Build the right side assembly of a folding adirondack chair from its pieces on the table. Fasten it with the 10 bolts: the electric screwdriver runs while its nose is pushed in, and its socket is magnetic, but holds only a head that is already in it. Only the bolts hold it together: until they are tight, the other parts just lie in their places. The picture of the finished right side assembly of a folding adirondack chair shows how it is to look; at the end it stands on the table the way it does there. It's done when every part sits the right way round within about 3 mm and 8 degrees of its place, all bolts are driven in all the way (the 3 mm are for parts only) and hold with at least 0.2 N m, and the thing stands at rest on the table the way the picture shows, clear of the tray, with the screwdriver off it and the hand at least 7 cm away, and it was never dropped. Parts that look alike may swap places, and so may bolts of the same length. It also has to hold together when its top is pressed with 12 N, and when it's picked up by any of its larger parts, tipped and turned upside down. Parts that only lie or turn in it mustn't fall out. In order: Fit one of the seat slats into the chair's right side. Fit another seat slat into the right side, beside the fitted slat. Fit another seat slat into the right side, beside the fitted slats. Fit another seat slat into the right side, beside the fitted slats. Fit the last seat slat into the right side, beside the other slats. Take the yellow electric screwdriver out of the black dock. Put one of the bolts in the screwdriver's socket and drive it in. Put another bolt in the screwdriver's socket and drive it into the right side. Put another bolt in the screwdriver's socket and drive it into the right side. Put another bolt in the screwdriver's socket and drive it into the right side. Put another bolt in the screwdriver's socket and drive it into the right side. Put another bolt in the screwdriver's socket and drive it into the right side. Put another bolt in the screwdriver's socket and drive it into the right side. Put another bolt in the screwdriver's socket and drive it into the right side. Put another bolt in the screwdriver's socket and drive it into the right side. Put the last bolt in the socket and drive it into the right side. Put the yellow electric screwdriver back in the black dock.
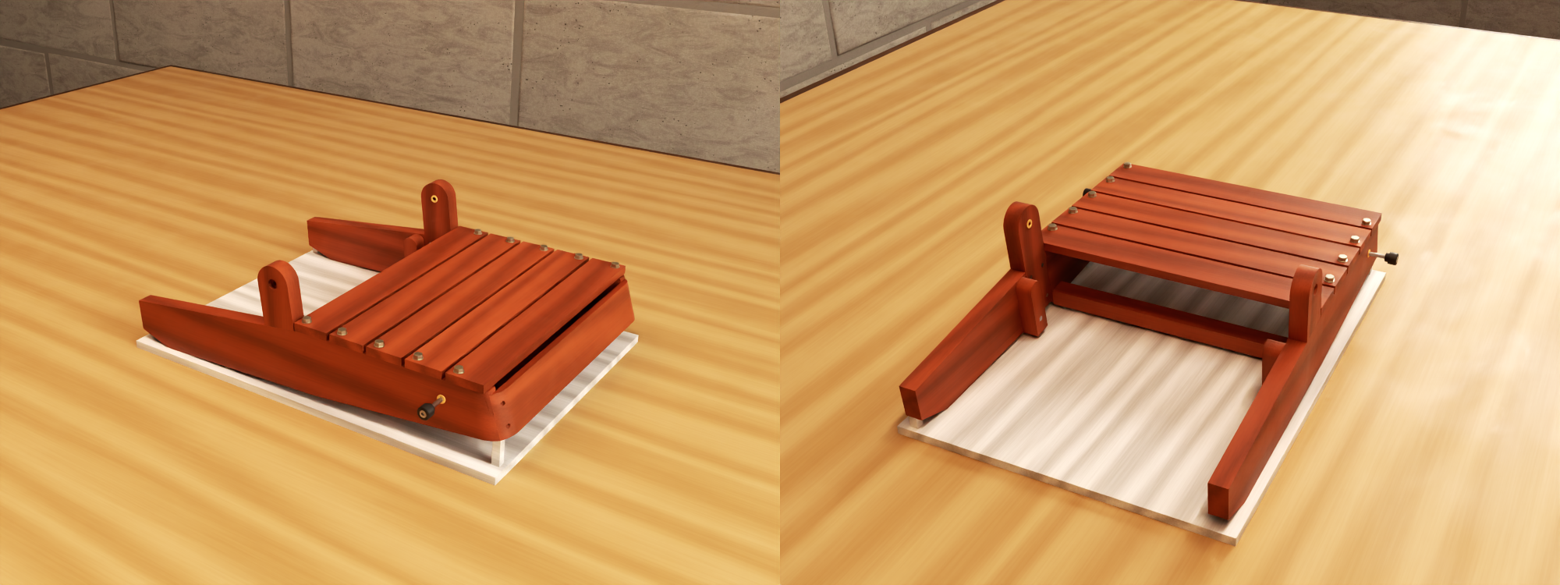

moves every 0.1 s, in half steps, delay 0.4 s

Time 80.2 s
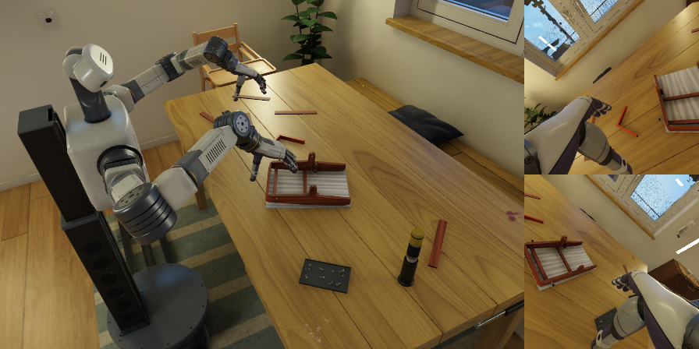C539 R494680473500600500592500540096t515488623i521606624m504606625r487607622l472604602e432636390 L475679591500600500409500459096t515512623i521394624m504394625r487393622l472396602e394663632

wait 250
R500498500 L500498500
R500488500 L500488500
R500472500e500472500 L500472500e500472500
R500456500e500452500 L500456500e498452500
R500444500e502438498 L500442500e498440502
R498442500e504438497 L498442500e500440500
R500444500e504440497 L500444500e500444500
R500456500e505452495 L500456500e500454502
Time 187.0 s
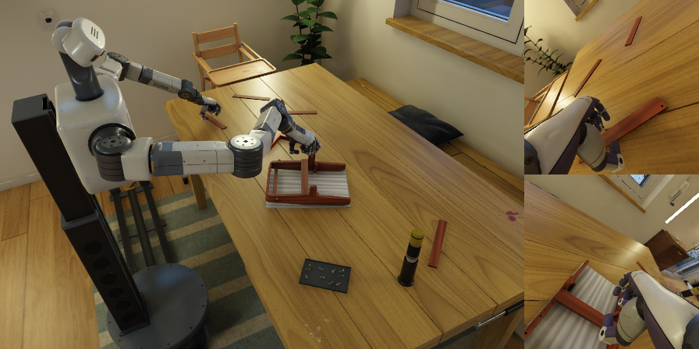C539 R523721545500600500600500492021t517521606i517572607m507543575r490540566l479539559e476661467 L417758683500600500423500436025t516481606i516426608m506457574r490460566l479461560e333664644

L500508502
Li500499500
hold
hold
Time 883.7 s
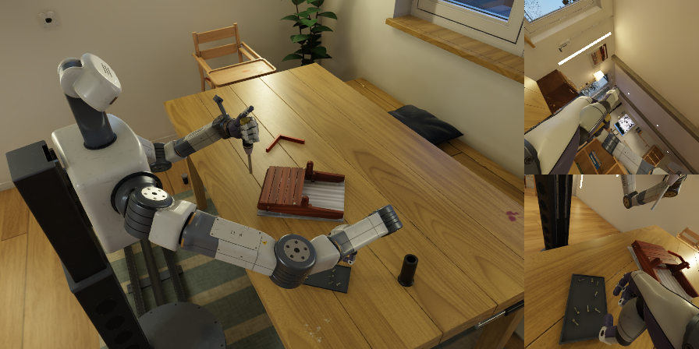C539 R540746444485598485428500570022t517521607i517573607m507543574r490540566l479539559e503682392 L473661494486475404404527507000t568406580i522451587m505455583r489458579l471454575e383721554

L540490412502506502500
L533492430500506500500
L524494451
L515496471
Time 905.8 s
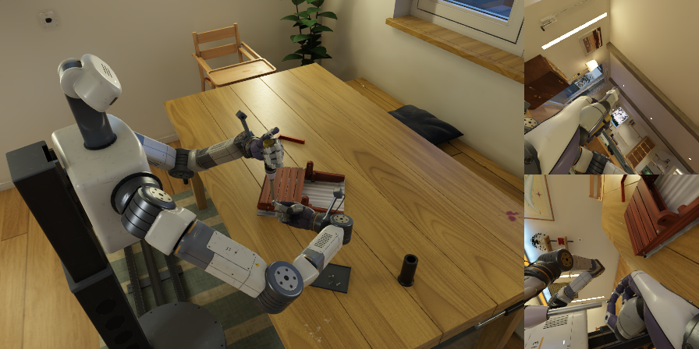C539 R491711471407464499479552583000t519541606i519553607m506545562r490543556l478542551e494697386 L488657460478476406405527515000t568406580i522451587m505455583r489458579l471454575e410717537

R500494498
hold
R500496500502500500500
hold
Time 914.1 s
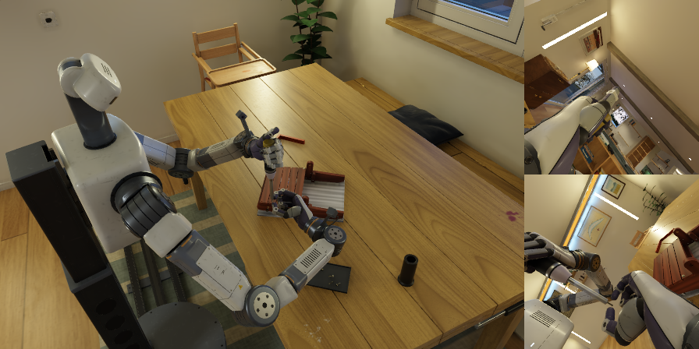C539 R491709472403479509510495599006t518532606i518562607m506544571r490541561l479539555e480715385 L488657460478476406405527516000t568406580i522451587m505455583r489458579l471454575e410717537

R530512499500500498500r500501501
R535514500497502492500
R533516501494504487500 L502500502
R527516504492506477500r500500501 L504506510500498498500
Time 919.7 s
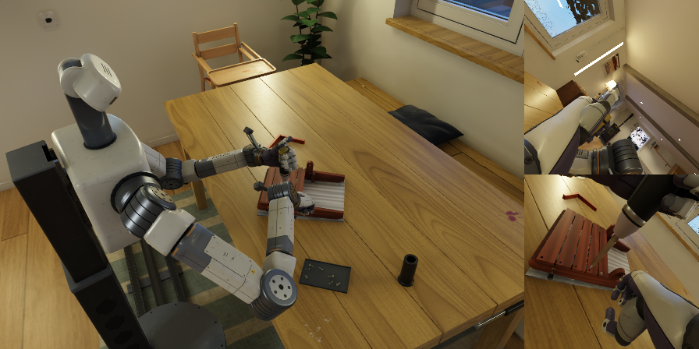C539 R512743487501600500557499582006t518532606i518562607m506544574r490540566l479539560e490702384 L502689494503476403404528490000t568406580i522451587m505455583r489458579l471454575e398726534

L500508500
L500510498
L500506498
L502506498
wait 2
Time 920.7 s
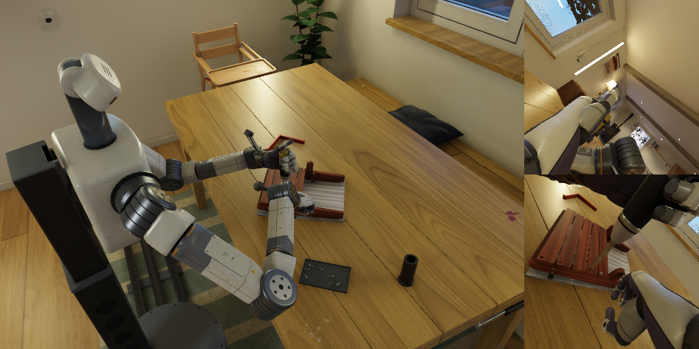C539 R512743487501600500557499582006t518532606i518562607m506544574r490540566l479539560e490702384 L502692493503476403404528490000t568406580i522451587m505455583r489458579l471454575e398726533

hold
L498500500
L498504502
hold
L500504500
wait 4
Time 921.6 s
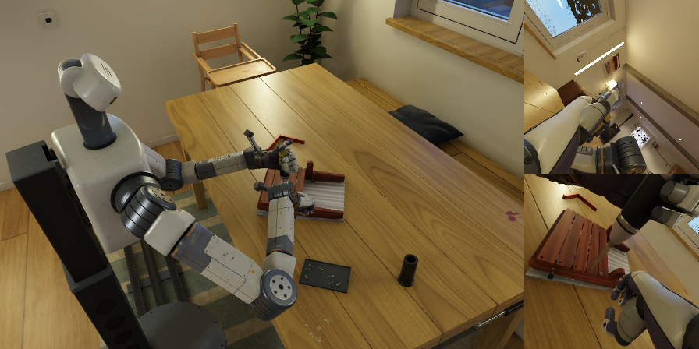C539 R512743487501600500557499582006t518532606i518562607m506544574r490540566l479539560e490702384 L502692494503476403404528490000t568406580i522451587m505455583r489458579l471454575e398726533

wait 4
L498502500
hold
L500504500
hold
L500502500
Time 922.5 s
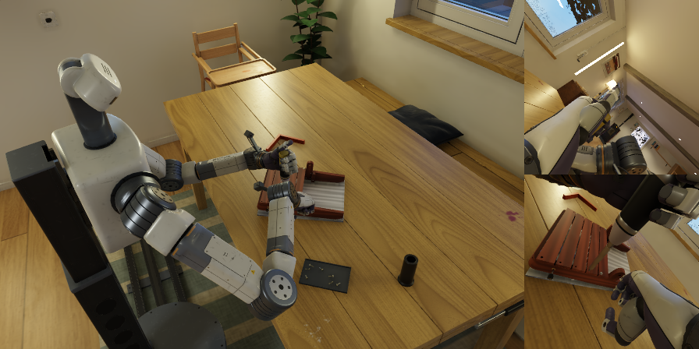C539 R512743487501600500557499582006t518532606i518562607m506544574r490540566l479539560e490702384 L502693494503476403404528490000t568406580i522451587m505455583r489458579l471454575e398726533

L500502500
hold
L502502500
L500504500
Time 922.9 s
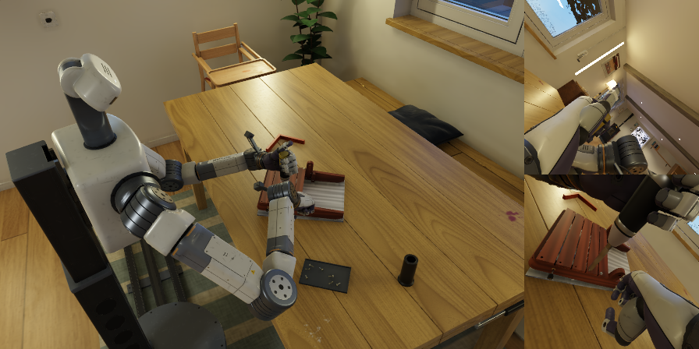C539 R512744487501600500557499582006t518532606i518562607m506544574r490540566l479539560e490702384 L502694494503475403404528490000t568406580i522451587m505455583r489458579l471454575e398727532

L500506500
hold
L500508502
L502508502
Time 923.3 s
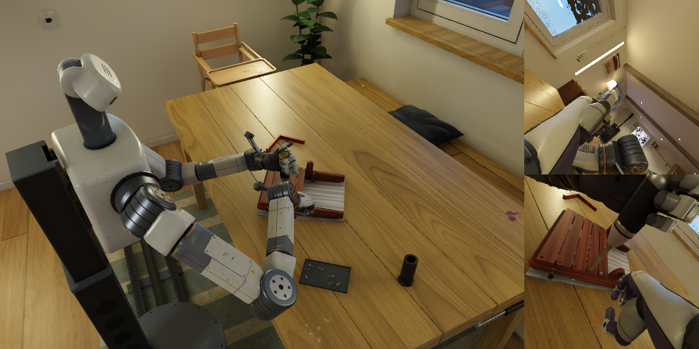C539 R512743487501600500557499582006t518532606i518562607m506544574r490540566l479539560e490702384 L502694494502475403404528490000t568406580i522451587m505455583r489458579l471454575e398727532

L502510502
hold
hold
hold
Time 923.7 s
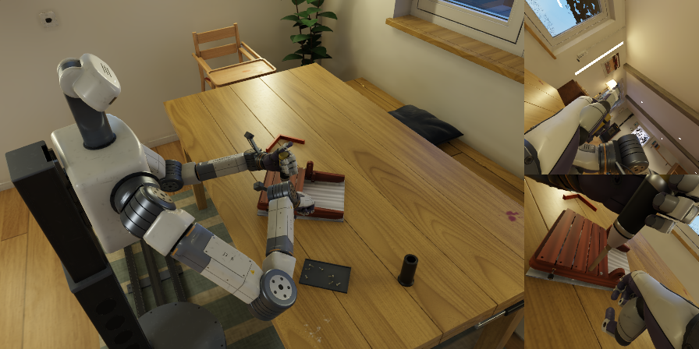C539 R512743487501600500557499582006t518532606i518562607m506544574r490540566l479539560e490702384 L502694494502476403405528491000t568406580i522451587m505455583r489458579l471454575e398727532

L500508502
hold
hold
hold
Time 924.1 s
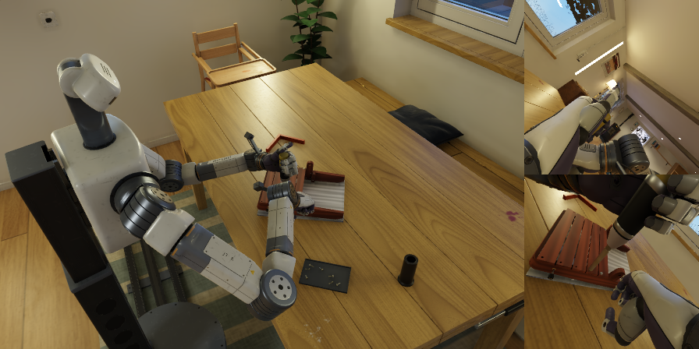C539 R512743487501600500557499582006t518532606i518562607m506544574r490540566l479539560e490702384 L502695493502476403405528491000t568406580i522451587m505455583r489458579l471454575e398727532

hold
hold
hold
L500508502
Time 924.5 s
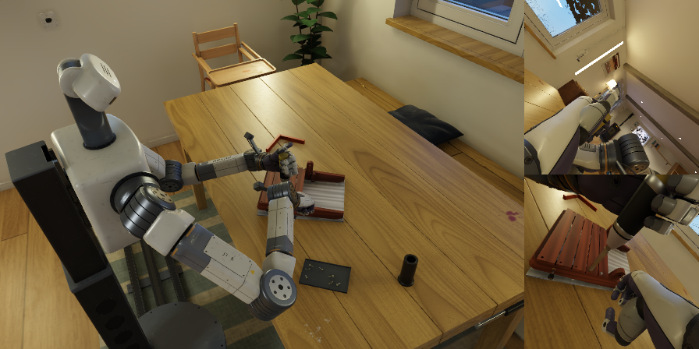C539 R512743487501600500557499582006t518532606i518562607m506544574r490540566l479539560e490702384 L502695493502476403405529491000t568406580i522451587m505455583r489458579l471454575e398727532

hold
L502508502
hold
L502508502
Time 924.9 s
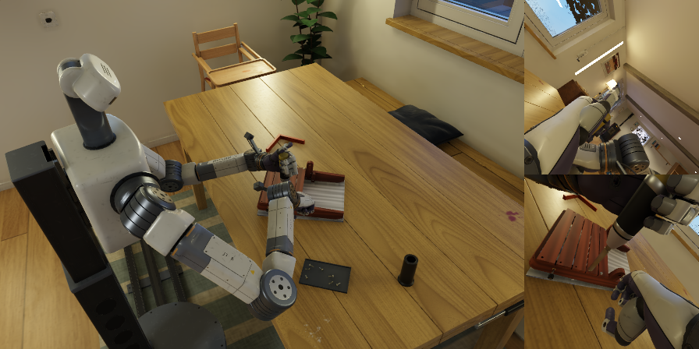C539 R512743487501600500557499582006t518532606i518562607m506544574r490540566l479539560e490702384 L502695493502476403405529491000t568406580i522451587m505455583r489458579l471454575e398727532

hold
hold
hold
hold
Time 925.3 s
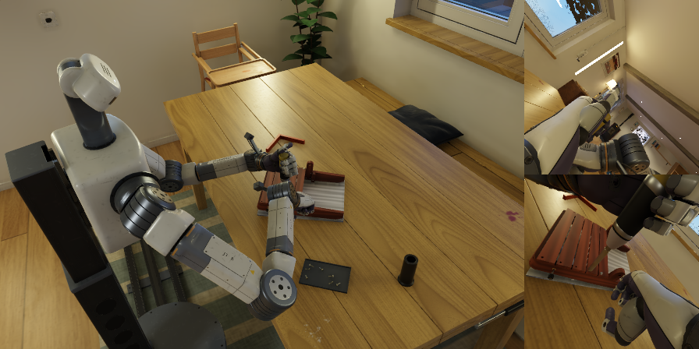C539 R512743487501600500557499582006t518532606i518562607m506544574r490540566l479539560e490702384 L502695493502476403405529491000t568406580i522451587m505455583r489458579l471454575e398727532

hold
L500508502
hold
hold
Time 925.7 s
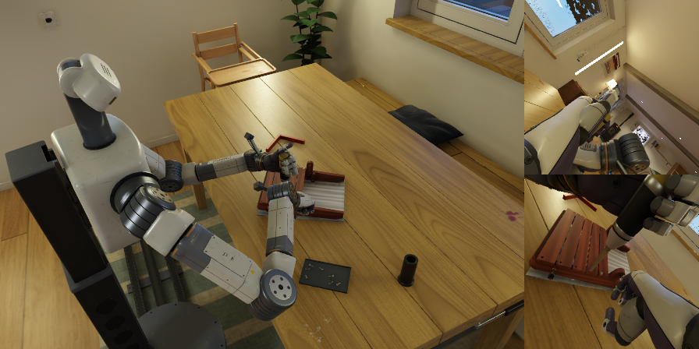C539 R512743487501600500557499582006t518532606i518562607m506544574r490540566l479539560e490702384 L502695493502476403405529491000t568406580i522451587m505455583r489458579l471454575e398727532

hold
hold
hold
hold
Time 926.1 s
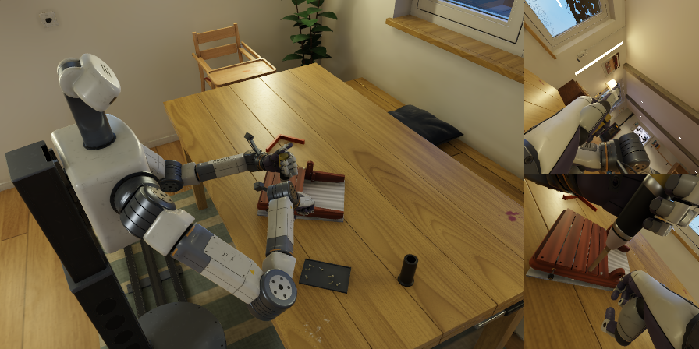C539 R512743487501600500557499582006t518532606i518562607m506544574r490540566l479539560e490702384 L502695493502476403405529491000t568406580i522451587m505455583r489458579l471454575e398727532

hold
hold
L502508502
hold
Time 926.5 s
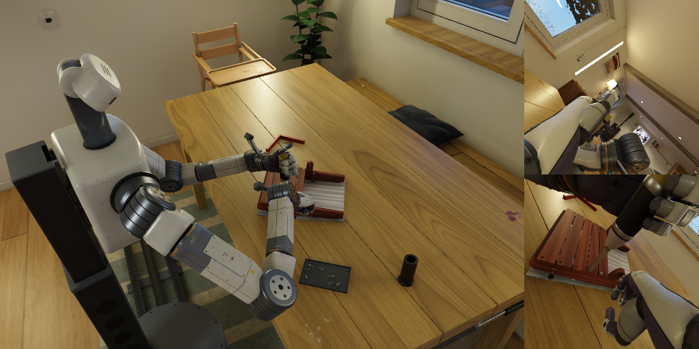C539 R512743487501600500557499582006t518532606i518562607m506544574r490540566l479539560e490702384 L502695493502476403405529491000t568406580i522451587m505455583r489458579l471454575e398727532

hold
hold
hold
L502508502
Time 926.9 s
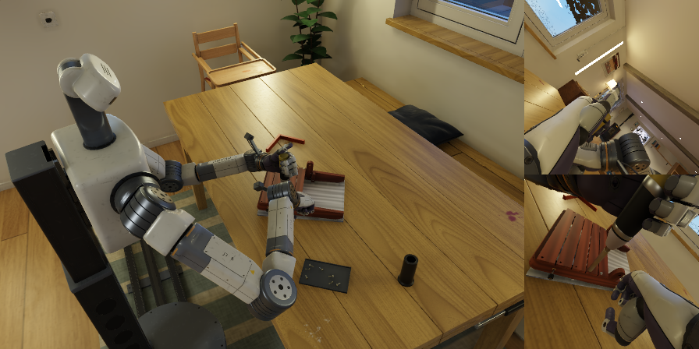C539 R512743487501600500557499582006t518532606i518562607m506544574r490540566l479539560e490702384 L502695493502476403405529491000t568406580i522451587m505455583r489458579l471454575e398727532

hold
L500508502
hold
hold
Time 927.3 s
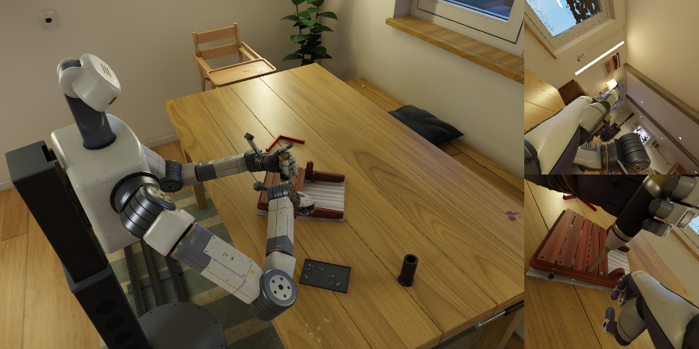C539 R512743487501600500557499582006t518532606i518562607m506544574r490540566l479539560e490702384 L502695493502476403405528491000t568406580i522451587m505455583r489458579l471454575e398727532

hold
hold
L500508502
hold
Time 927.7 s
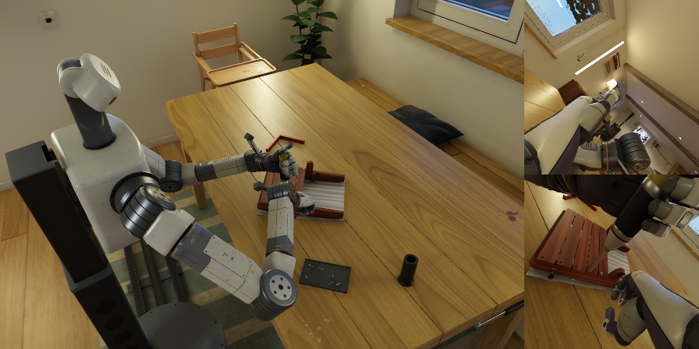C539 R512743487501600500557499582006t518532606i518562607m506544574r490540566l479539560e490702384 L502696493502476403405529491000t568406580i522451587m505455583r489458579l471454575e398727532

hold
L500508502
hold
hold
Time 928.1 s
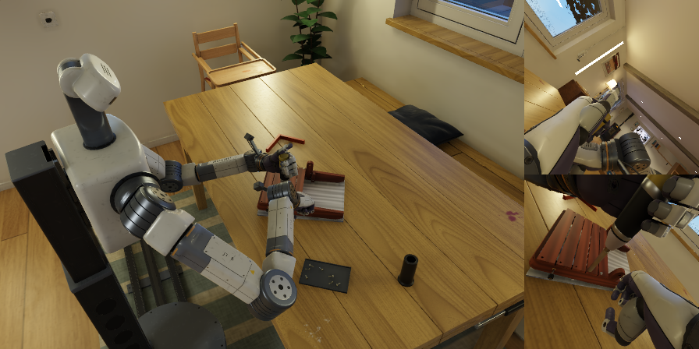C539 R512743487501600500557499582006t518532606i518562607m506544574r490540566l479539560e490702384 L502696493502476403405529491000t568406580i522451587m505455583r489458579l471454575e398727532

hold
hold
L500508502m500501495
hold
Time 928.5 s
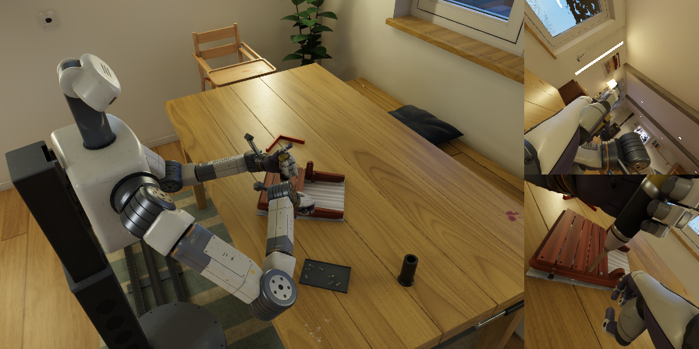C539 R512743487501600500557499582006t518532606i518562607m506544574r490540566l479539560e490702384 L502696493502476403405529491000t568406580i522451587m505455583r489458579l471454575e398727532

hold
L502508502
hold
L503510504
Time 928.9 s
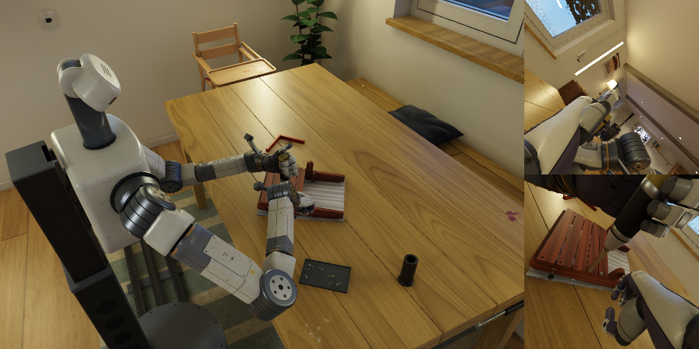C539 R512743487501600500557499582006t518532606i518562607m506544574r490540566l479539560e490702384 L502696493503476403405529491000t568407580i522451587m505455583r489458579l471454575e398727532

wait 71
L500508502
R502498500 L500504502e499500504
R502494500 L502500502
R502486498500498500500 L502492502
R501482496498494502500 L500484502
R501480492498488502500 L500472502
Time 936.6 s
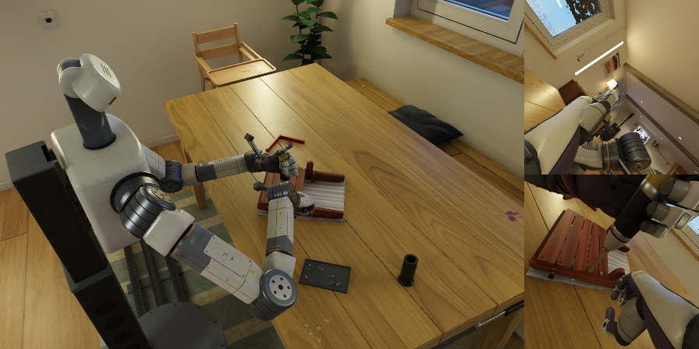C539 R512743487501600500557499582006t518532606i518562607m506544574r490540566l479539560e490702384 L502696493502476403405529491000t568406580i522451587m505455583r489458579l471454575e398727532

R502482488498480502500 L498458500
R501484480499470504500e510466476 L496458499
R502486475499464504500 L494462501
R504488473499462504500 L487462508e494492525
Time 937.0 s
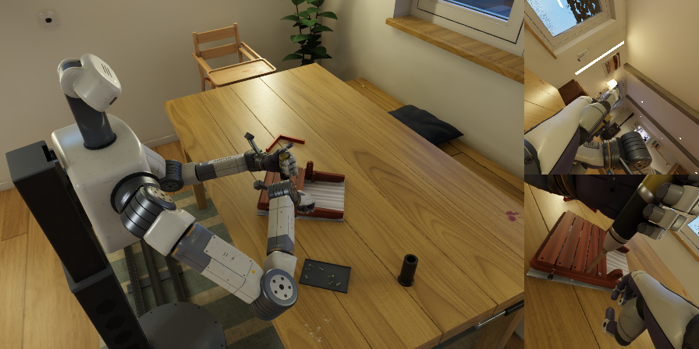C539 R513741486500600500556500583006t518532606i518562607m506544574r490540566l479539560e491701384 L502695494503476403404528491000t568406580i522451587m505455582r489458579l471454575e398727532

R504490473499460506500 L474460517500502500500
R504488473499458506500 L456458528
R502486475499458506500 L441458536502504498500
R502488475499458504500 L427460549502504498500e446494552
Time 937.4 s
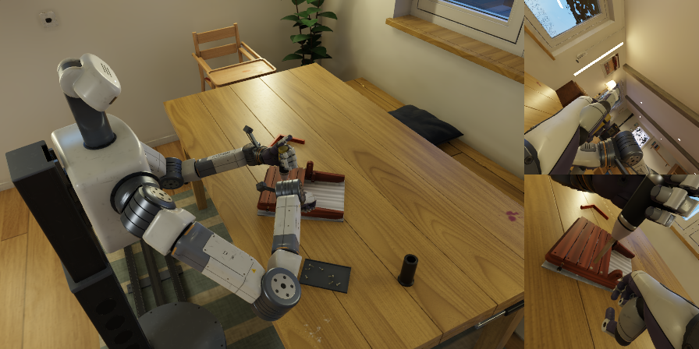C539 R513738483498600499540502592006t518532606i518562607m506544574r490540566l479539560e493695379 L502687494503476403404528491000t568406580i522451587m505455582r489458579l471454575e398725535

R502490475499460504500 L420460554500506500500
R504490475497460505500 L416458557500506500500
R504488475497458507500 L414456557500506500500
R504490475497458507500 L416460557502506500500
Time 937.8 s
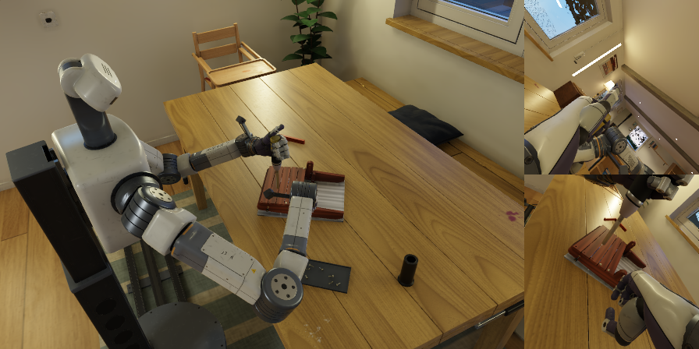C539 R513735478495600497512504599006t518532606i518562607m506544574r490540566l479539560e494690376 L494679499501476403404528492000t568406580i522451587m505455582r489458579l471454575e393725542

R504490475499460504500 L422464554502506500500e440484539
R504490473499460504500 L433468548502506498500
R502492473497458505500 L447474537
R502492473497458507500 L466482524500504498500
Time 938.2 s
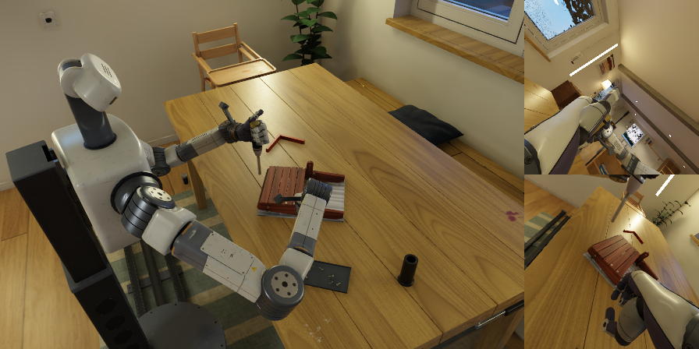C539 R514733473493600494484505599006t518532606i518562607m506544574r490540566l479539560e495688376 L478671510498475403404528495000t568406580i522451587m505456582r489458579l471454575e380723552

R502492475497460507500 L480488514
R504490473497460505500 L491496506500502500500
R502490473499460504500
R502488473499458504500
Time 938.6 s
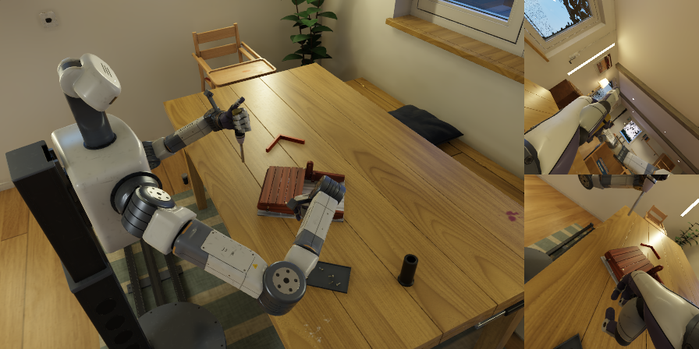C539 R515731467492599491457505590006t518532606i518562607m506544574r490540566l479539560e496687378 L464665519495476403404528498000t568406580i522451587m505456582r489458579l471454575e370720558

R502490473497458507500
R502488473497458505500
R500490476497460505500
R502488475497460505500e511486518
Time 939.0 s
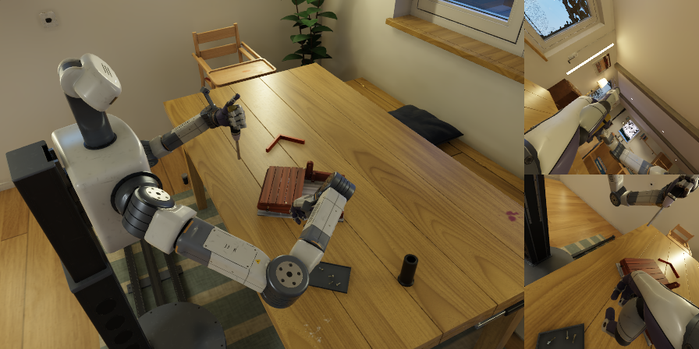C539 R515729462492599487434504575006t518532606i518562607m506544574r490540566l479539560e498687382 L461664521494476403404528499000t568406580i522451587m505456582r489458579l471454575e368720558

R500490476497462505500e513478516 Le497496507
R502490477499466504500e514472510
R501492482499472504500e512472508
R502496488498480502500
